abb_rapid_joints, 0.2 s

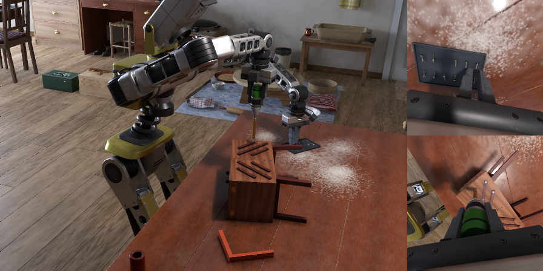R joints 121 -3 -98 80 -58 87 -9, 370 97 315, 0 0 -100, 100 0 0, 37. L joints 89 71 -113 93 -92 66 -11, 414 415 46, 0 0 -100, -55 -84 0, 12. Torso joints 389. Base. Camera 987 -1352 885, -45 79 -41, 86 50 2
T_ROB_R: MoveAbsJ [120.7,-3.4,-98.0,80.5,-57.9,86.6,-9.3], vmax, fine, tool0;
T_ROB_R: g_MoveTo 36.6;
T_ROB_L: MoveAbsJ [88.7,70.9,-112.7,93.0,-91.9,66.0,-10.7], vmax, fine, tool0;
T_ROB_L: g_MoveTo 11.5;
Set_torso [389.4];
Set_base [0.0,0.0,0.0];

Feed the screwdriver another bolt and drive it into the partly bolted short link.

T_ROB_R: MoveAbsJ [120.7,-3.5,-98.0,80.6,-57.9,86.5,-9.1], vmax, fine, tool0;
T_ROB_R: g_MoveTo 0.0;
